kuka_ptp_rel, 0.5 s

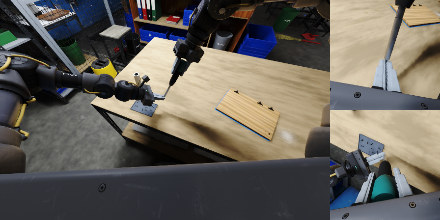R joints 120 21 -116 95 -49 37 -14, 537 -81 251, -10 38 -92, 12 -91 -39, 36. L joints 89 30 -120 110 -3 -8 -98, 516 -6 96, 21 -82 -54, -97 -25 0, 2. Torso joints 657. Base. Camera 120 -3 579, 54 -3 -84, -5 -100 0

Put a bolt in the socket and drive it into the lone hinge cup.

R: PTP_REL {A1 1.90, A2 -0.70, A3 -3.53, A4 0.61, A5 4.24, A6 0.79, A7 -25.35}
R: GRIP(0.0)
L: PTP_REL {A1 0.03, A2 0.07, A3 0.01, A4 0.16, A5 -0.03, A6 -0.09, A7 0.01}
L: GRIP(0.0)
